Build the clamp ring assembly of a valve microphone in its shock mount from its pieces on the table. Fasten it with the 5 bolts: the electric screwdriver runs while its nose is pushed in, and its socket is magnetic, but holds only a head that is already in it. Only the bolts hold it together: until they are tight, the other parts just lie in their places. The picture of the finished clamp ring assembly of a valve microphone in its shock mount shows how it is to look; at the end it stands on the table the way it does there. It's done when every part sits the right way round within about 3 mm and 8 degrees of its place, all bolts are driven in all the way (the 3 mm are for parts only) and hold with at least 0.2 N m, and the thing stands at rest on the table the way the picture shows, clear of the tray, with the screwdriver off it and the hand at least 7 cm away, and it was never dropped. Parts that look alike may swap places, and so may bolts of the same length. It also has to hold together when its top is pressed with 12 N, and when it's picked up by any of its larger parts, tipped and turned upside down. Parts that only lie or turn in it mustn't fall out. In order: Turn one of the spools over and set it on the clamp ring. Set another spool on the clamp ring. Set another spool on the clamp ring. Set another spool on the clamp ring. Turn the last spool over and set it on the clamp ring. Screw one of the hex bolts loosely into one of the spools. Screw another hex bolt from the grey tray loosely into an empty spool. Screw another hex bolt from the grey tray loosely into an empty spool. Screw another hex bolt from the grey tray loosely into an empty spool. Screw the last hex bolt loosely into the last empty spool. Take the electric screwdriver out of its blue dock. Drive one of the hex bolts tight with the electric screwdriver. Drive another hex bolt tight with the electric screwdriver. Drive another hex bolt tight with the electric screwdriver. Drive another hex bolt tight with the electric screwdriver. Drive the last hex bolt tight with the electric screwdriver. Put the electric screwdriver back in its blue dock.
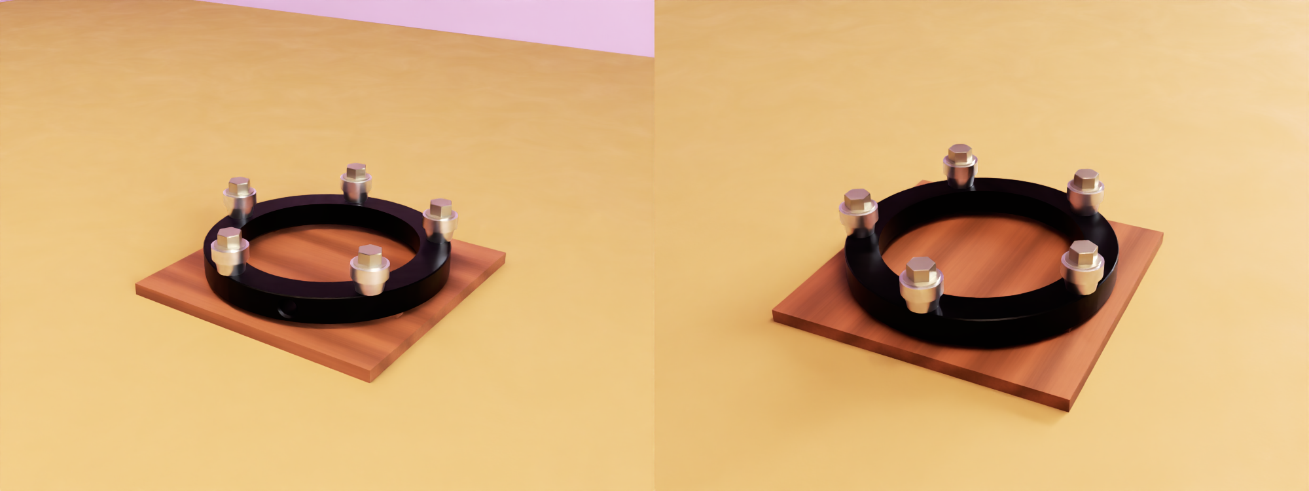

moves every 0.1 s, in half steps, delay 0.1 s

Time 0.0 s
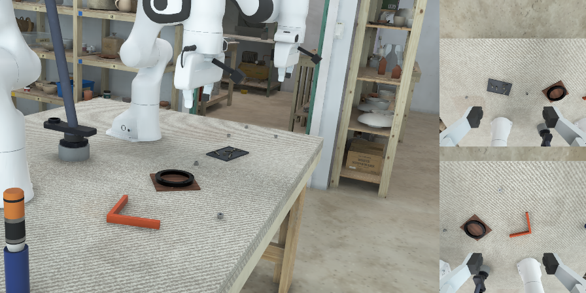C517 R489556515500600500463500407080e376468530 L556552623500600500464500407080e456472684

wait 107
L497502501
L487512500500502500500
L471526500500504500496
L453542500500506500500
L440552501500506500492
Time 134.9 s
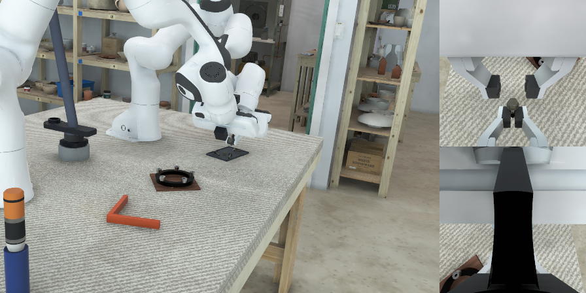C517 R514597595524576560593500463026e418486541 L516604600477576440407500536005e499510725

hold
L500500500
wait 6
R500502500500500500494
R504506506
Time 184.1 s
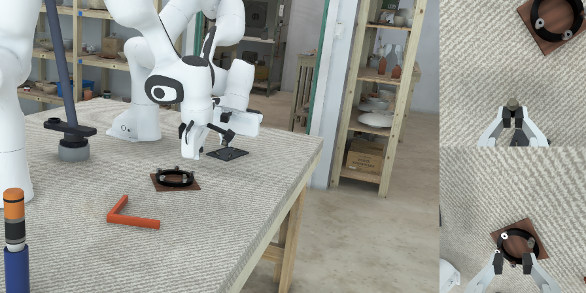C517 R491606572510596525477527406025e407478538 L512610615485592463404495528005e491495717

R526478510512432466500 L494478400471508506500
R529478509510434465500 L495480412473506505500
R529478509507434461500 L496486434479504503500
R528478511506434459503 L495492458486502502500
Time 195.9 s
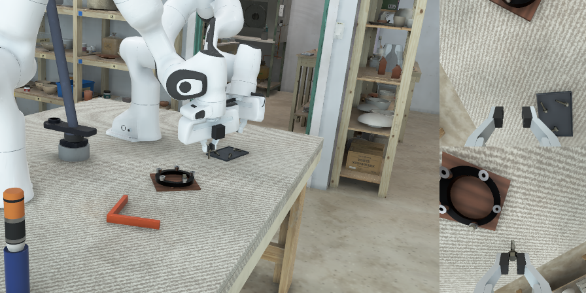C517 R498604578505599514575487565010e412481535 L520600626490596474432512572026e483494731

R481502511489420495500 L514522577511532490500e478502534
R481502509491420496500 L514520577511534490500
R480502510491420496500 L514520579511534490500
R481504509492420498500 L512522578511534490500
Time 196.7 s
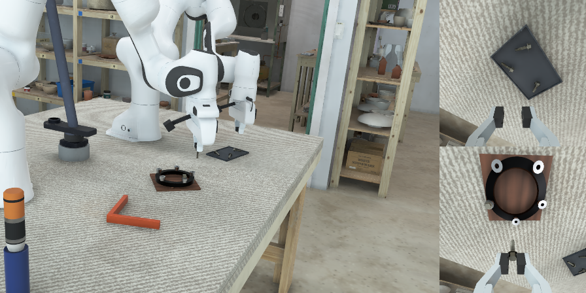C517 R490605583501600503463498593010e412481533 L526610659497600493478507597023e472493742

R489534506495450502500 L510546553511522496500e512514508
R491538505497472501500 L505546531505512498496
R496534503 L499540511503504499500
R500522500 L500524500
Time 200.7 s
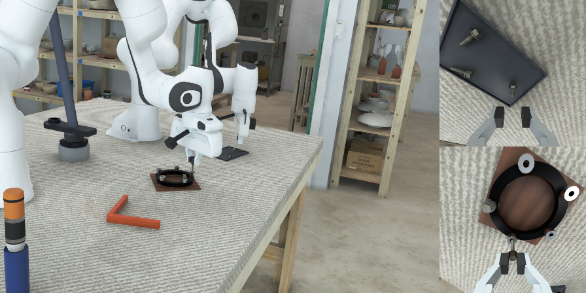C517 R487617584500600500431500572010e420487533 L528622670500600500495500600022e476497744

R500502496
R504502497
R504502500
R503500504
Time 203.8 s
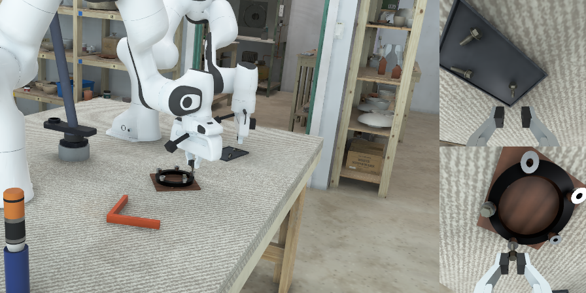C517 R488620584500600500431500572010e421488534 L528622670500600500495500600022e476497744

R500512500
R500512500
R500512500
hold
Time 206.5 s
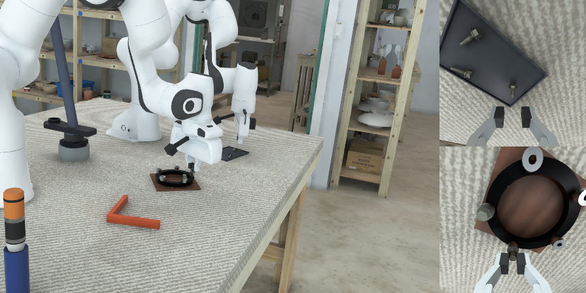C517 R488622584500600500431500572010e424490531 L528622670500600500495500600022e476497744

R500504500500554500500
R500504500500574500500
R500504500500578500500
R500504500500578500500
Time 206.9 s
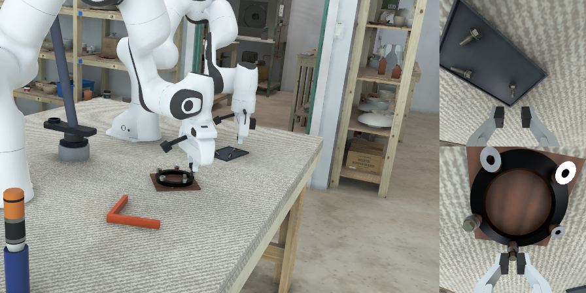C517 R488622584499600500465500594010e423490533 L528622670500600500495500600022e476497744

R500504500501578498500
R498502499501578498500
R498502499500578500500
R500504500500580500500
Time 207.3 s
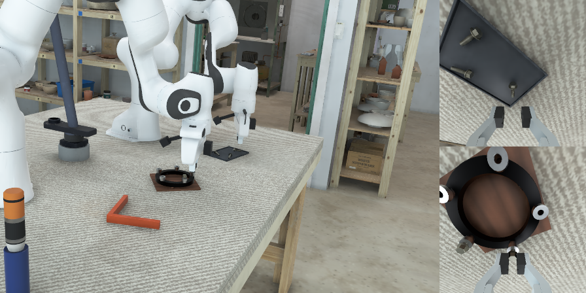C517 R488622584500600500522500598010e422489537 L528622670500600500495500600022e476497744

R500504500498578499500
R498504499500578500500
R498502499500578500500
R498504499500578500500
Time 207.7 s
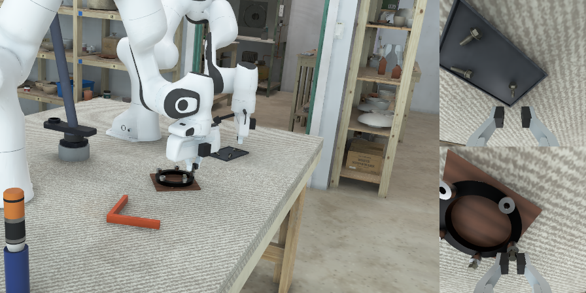C517 R488622583500600500573500569010e420488541 L528622670500600500495500600022e476497744

R498504499500578500500
R498504499500578500500
R498504499499576502500
R498502499499576502500
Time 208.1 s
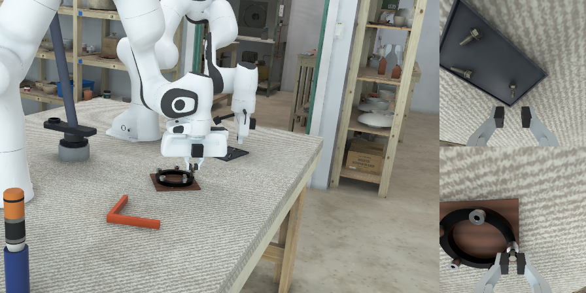C517 R488622583500600500598500517010e418487545 L528622670500600500495500600022e476497744

R498504499500578500500
R498504499500578500500
R498504499499578502500
R500504500499578502500
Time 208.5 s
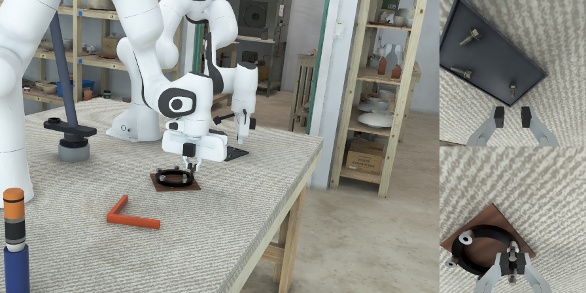C517 R487622583500600501592500461010e417487549 L528622670500600500495500600022e476497744

R497504501500578500500
R497504501500576500500
R499504502500576500500
R500504500499578502500
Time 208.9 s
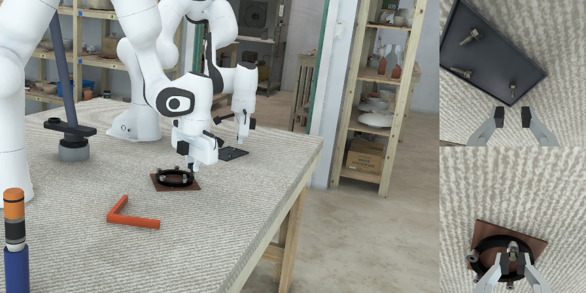C517 R487622583500600501555500417010e415487552 L528622670500600500495500600022e476497744

R500506500500578500500
R500504500500578500500
R499504502500578500500
R500504500500576500500
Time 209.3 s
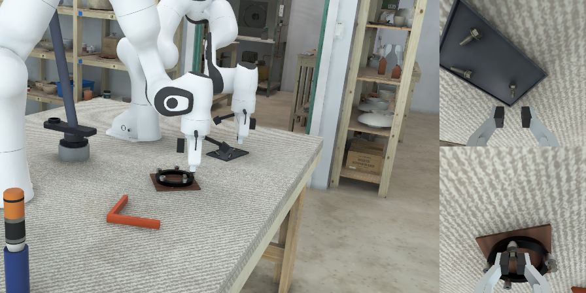C517 R487622584500600501500501400010e413487556 L528622670500600500495500600022e476497744

R500504500500576500500
R500506500499578502500
R500504500499578502500
R500504500500564500515
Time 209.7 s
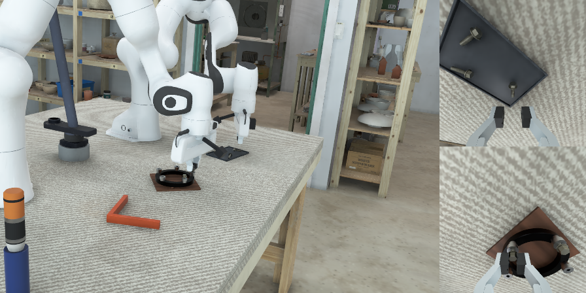C517 R487622584500600500445500417010e412487560 L528622670500600500495500600022e476497744

R500504500500536500507
hold
hold
R500498500500492500500
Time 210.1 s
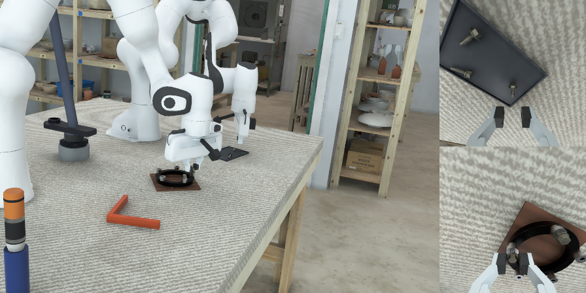C517 R487622584500600500427500432017e411488563 L528622670500600500495500600022e476497744

R500494500500478500500
R500494500500460500500
R500496500500442500500
R498498499500428500500
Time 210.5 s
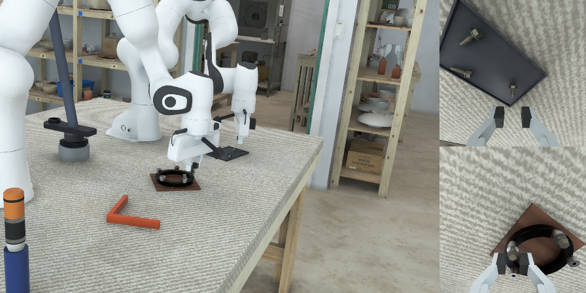C517 R487622584500600500443500418017e411488561 L528622670500600500495500600022e476497744

R500498500501424498500
R501500498500424500500
R501500498500424500500
R501500498500424500500
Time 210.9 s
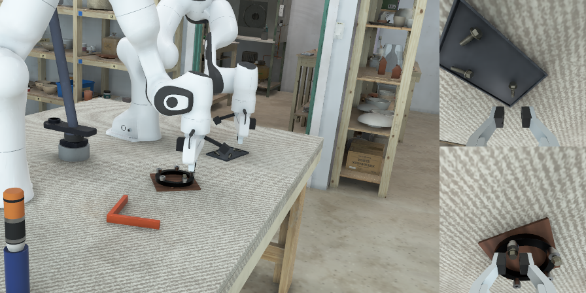C517 R487621583500600500496500400017e413487557 L528622670500600500495500600022e476497744

R500500500500424500500
R500500500500426500500
R500500500500426500500
R501500498500424500500
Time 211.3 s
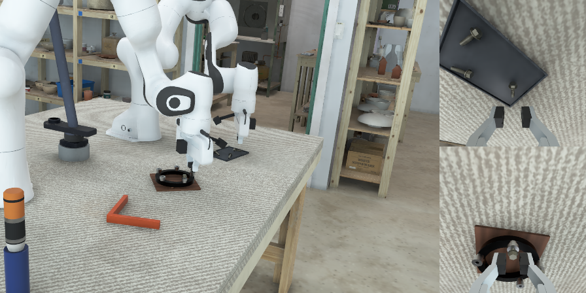C517 R487621584500600500550500414017e415487553 L528622670500600500495500600022e476497744

R501500498502424501500
R501500498502424501500
R500500500500424500500
R500500500500426500500
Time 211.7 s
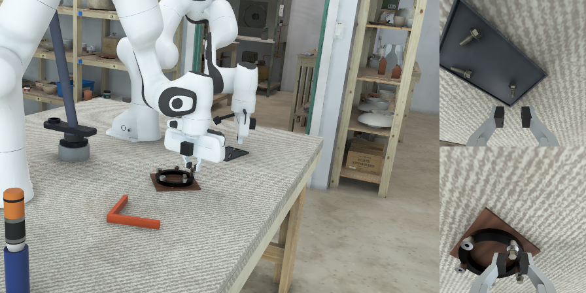C517 R487621583500600500590500455017e416487549 L528622670500600500495500600022e476497744

R500500500500426500500
R501500498500424500500
R502500501500424500500
R502500501502426501500
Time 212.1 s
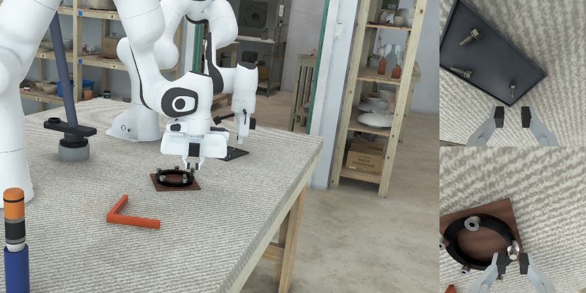C517 R487621583500600500599500511017e418487545 L528622670500600500495500600022e476497744

R500500500502426501500
R501500498500424500500
R502500501500424500500
R501500503500424500500
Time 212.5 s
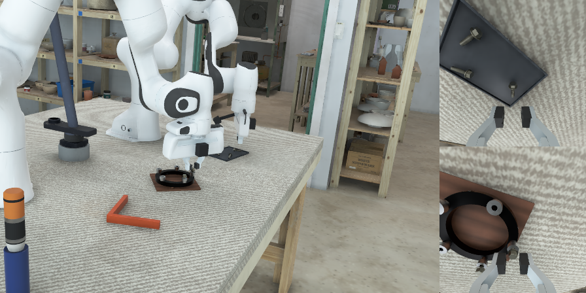C517 R488621583500600500578500563017e420488540 L528622670500600500495500600022e476497744

R500500500500428500491
R500502500500454500500
R500502500502484501500
R500500500
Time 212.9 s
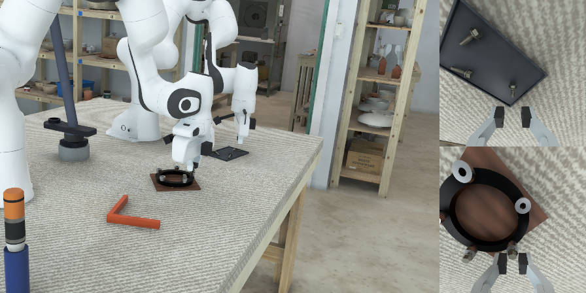C517 R488621584500600500545500589010e421489537 L528622670500600500495500600022e476497744

R500500500500506500500
R500502500500530500500
R498504499500558500497
R498504499499574502506
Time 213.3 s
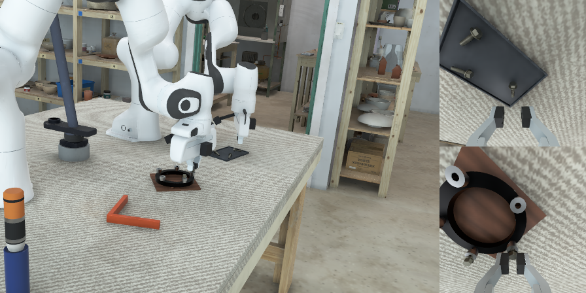C517 R488621584500600500557500582009e421489537 L528622670500600500495500600022e476497744

R498504499499578502500
R498506499500578500500
R498506499500578500500
R498504499500578500500
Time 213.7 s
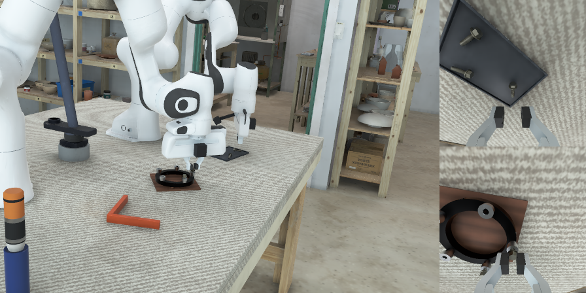C517 R488622583500600500593500538009e420488541 L528622670500600500495500600022e476497744

R498504499500576500500
R498504499500576500500
R498504499499578502500
R498504499499578502500
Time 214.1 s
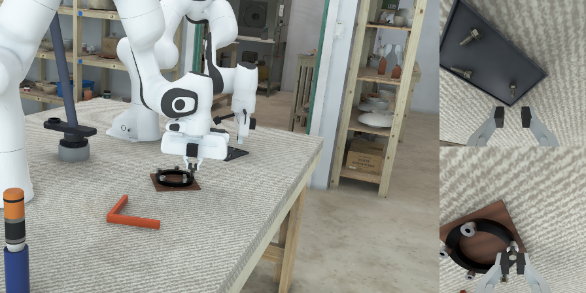C517 R487622583500600500598500482009e418487545 L528622670500600500495500600022e476497744

R498506499500578500500
R498506499500578500500
R497506501499578502500
R499504502499576502500
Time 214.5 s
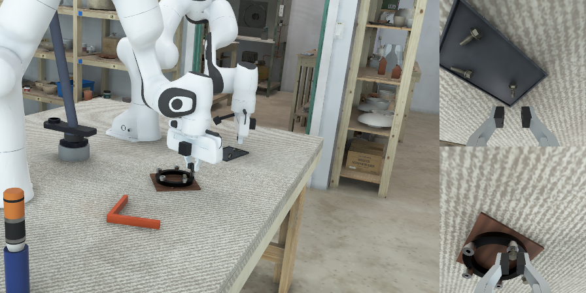C517 R487622583500600500572500431009e417487548 L528622670500600500495500600022e476497744

R499506502500576500500
R500506500500578500500
R498504499500578500500
R498504499500578500500
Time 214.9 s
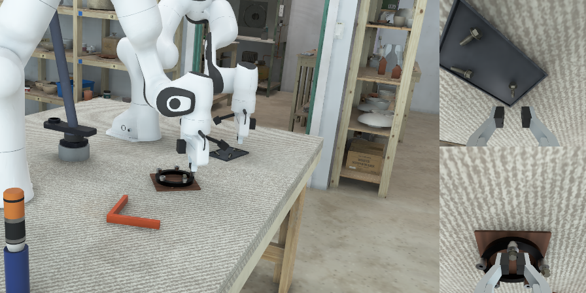C517 R487622584500600501523501403009e415487552 L528622670500600500495500600022e476497744

R497504501500578500500
R499506502499576502500
R499506502499576502500
R500506500499576502500
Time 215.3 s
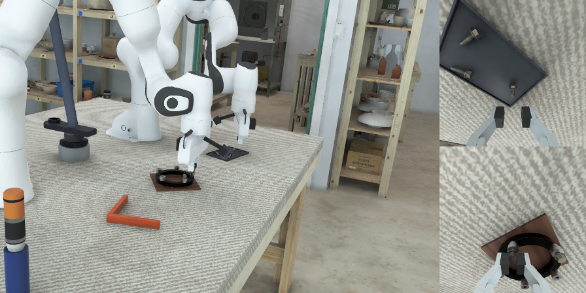C517 R487622584500600500467500406010e413487556 L528622670500600500495500600022e476497744

R498504499500576500500
R498504499500558500500
R500504500500528500500
hold
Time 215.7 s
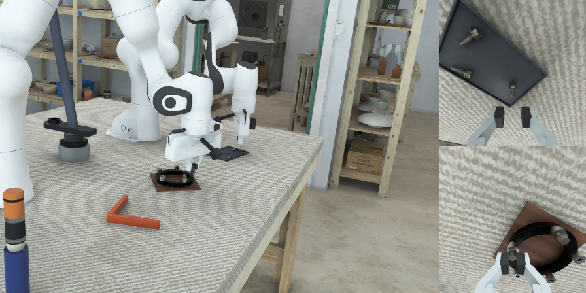C517 R487622584500600500428500431009e412487560 L528622670500600500495500600022e476497744

hold
hold
Re523498456
hold
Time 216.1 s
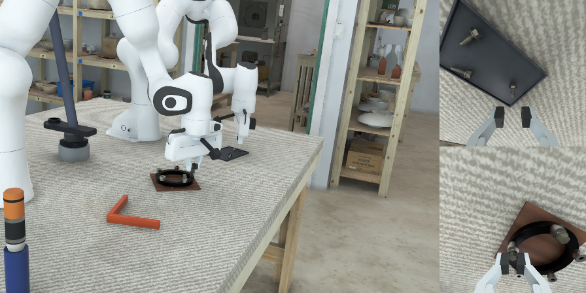C517 R487622584500600500427500431009e412487560 L528622670500600500495500600022e476497744

hold
hold
hold
hold
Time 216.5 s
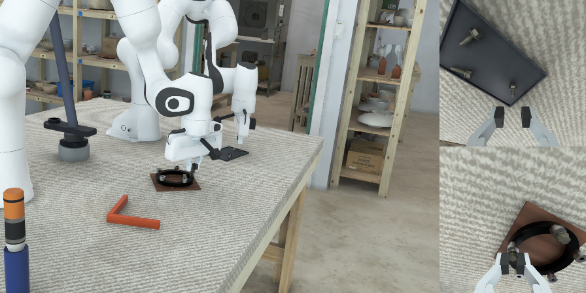C517 R487622584500600500427500431009e414487554 L528622670500600500495500600022e476497744

hold
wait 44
L500500500500500500496
L500508500
L502518501500502500494
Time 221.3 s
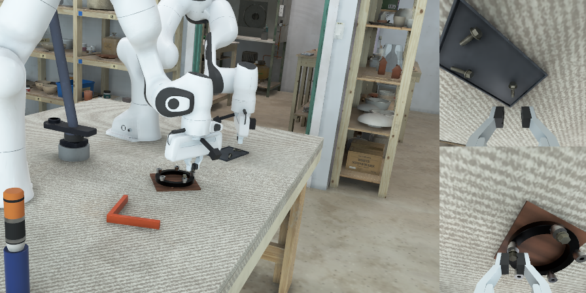C517 R487622584500600500427500431009e414487554 L528622670500600500495500600022e476497744

L502524501
L500524500500502500500
L500522500
L500518500
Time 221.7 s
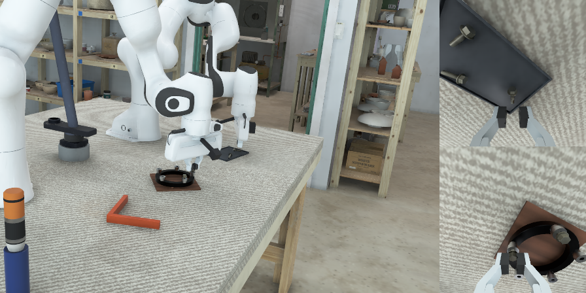C517 R487622584500600500427500431009e414487554 L528626670499600500496500600016e479500744

L500514500
L500514500
L500510500
hold
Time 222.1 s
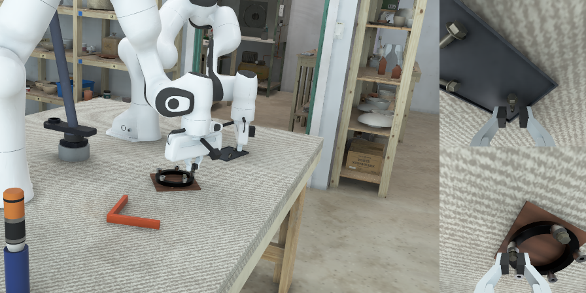C517 R487622584500600500427500431009e414487554 L528629670500600500496500600016e482502744

L500502500
L500500500500500500490
L500500500
hold
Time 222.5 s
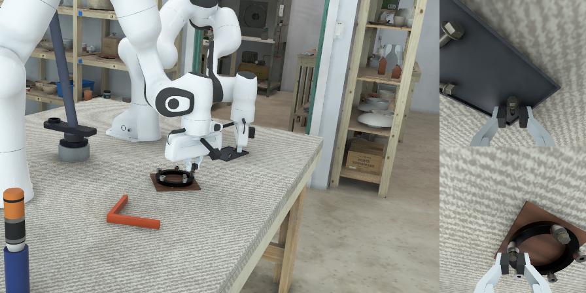C517 R487622584500600500427500431009e414487554 L528630670500600500496500600015e482503744

hold
hold
L500500500500500500497
hold
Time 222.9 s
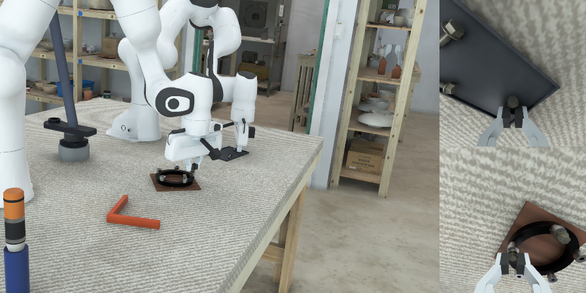C517 R487622584500600500427500431009e414487554 L528630670500600500496500600005e482503744

hold
L500500500500500500506
hold
hold
hold
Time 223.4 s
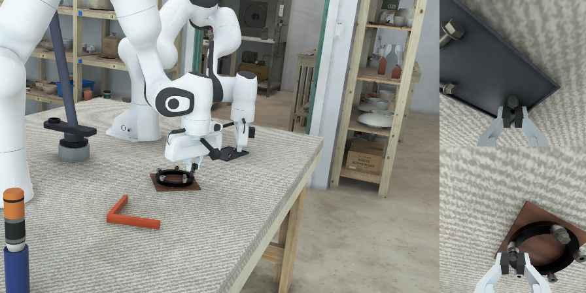C517 R487622584500600500427500431009e414487554 L528630670500600500496500600005e482503744

hold
hold
hold
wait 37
R498502499500500500515 L500496500
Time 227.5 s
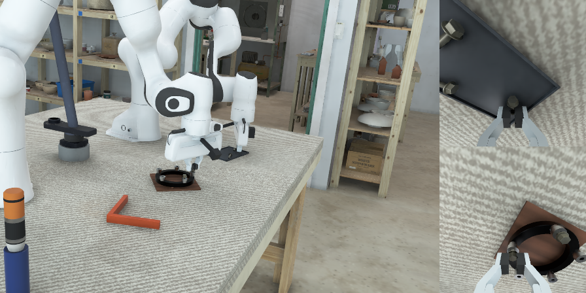C517 R487622584500600500427500431009e414487554 L528630670500600500496500600005e482503744

R498502499500500500511 L500482500
R500500500 L501464498e476478504
R500484500 L500446491497496501500
R504466502500496500500 L496440476494488504500
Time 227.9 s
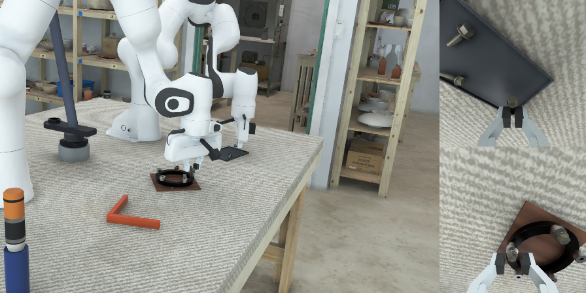C517 R487622584500600500427500431020e415487554 L528626670500600500496500600005e479500744

R512452503506478496500 L490448447485474508500
R518452504511460494500 L483464419479462512500
R526458506519444489500 L482474401475454515500
R529468509520432485505 L480478396476454518500e537530497
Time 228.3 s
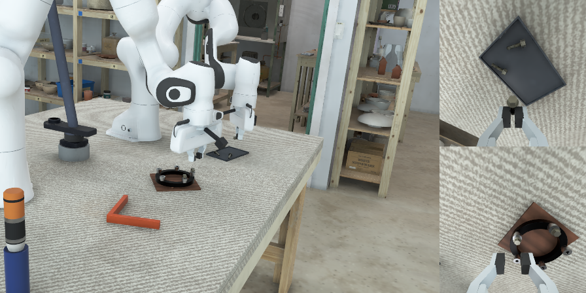C517 R490613585503600506443507418020e411483550 L526615657495599488474510596005e476497744

R532472508520428481500 L480480396475454521500
R532472511519430478503 L480478396476454524500
R532474511516432475500 L481478398477454527500
R531474510515432472500 L481480398478456527500
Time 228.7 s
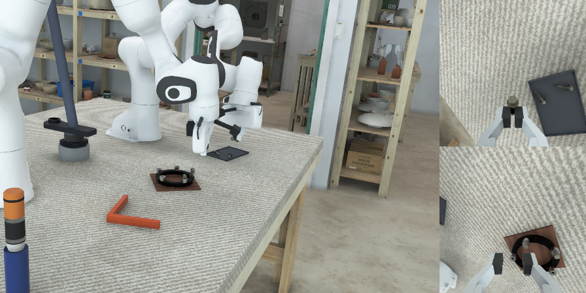C517 R496606587510597524494524403025e412482542 L522610635487594468440518578005e484503742

R531472510514432469500 L480480398479456530500
R533472509513434467500 L480480398481458531500
R532474511513436462500 L484480402481460531500
R533474509514438460500 L484482411484466530500
